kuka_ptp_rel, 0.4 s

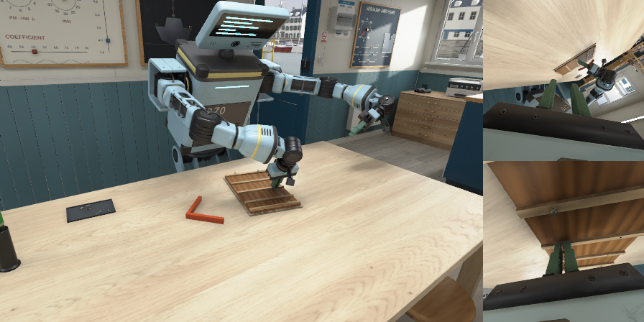R joints 100 5 -97 66 -72 84 69, 445 28 799, -47 13 -87, -20 -98 -4, 6. L joints 104 69 -86 61 -38 102 25, 466 456 960, -17 -81 -56, 58 -54 60, 28. Torso joints 416. Base. Camera 1239 -709 1321, -76 54 -37, 57 82 3

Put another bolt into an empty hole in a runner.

R: PTP_REL {A1 0.02, A2 0.15, A3 0.02, A4 -0.05, A5 0.01, A6 0.08, A7 -0.19}
R: GRIP(0.2)
